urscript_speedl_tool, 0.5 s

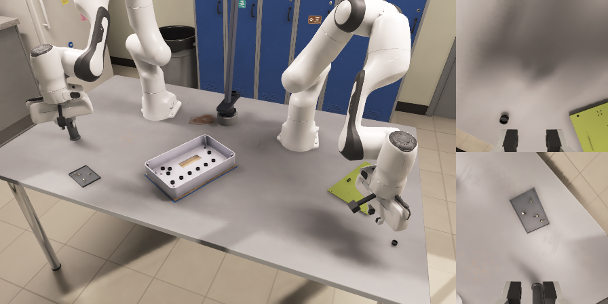R -591 660 1067, 1 100 0, -93 1 -37, 21. L 448 785 733, 0 100 0, -29 0 96, 28. Camera 880, 0 59 81, 100 1 0

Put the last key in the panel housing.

speedl(in_tool([0.000, 0.000, 0.000, 0.00, 0.00, 0.00]), a=5) # right
rq_move(189) # right
speedl(in_tool([-0.098, -0.096, 0.066, 0.00, 0.00, -0.20]), a=5) # left
rq_move(167) # left
